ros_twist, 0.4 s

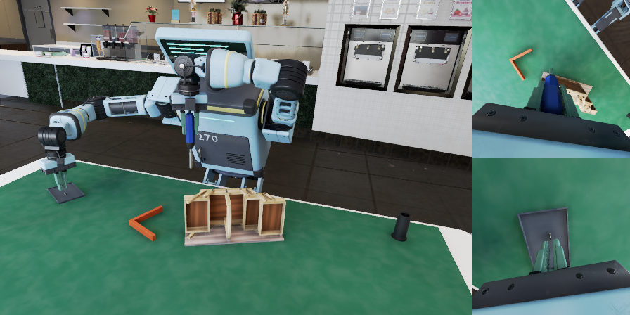R 447 -527 799, 0 0 -100, 93 -38 0, 9. L 383 0 1077, 0 0 -100, -50 87 0, 29. Base. Camera 1278 437 1386, -89 -27 -38, -31 95 3

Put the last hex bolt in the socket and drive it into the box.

right_twist: {linear: {x: -0.002, y: -0.001, z: -0.049}, angular: {x: 0.00, y: 0.00, z: -0.05}}
right_gripper: {position: 0.009}
left_twist: {linear: {x: 0.000, y: 0.000, z: 0.000}, angular: {x: 0.00, y: 0.00, z: 0.00}}
left_gripper: {position: 0.000}
cmd_vel: {linear: {x: 0.000, y: 0.000}, angular: {z: 0.000}}
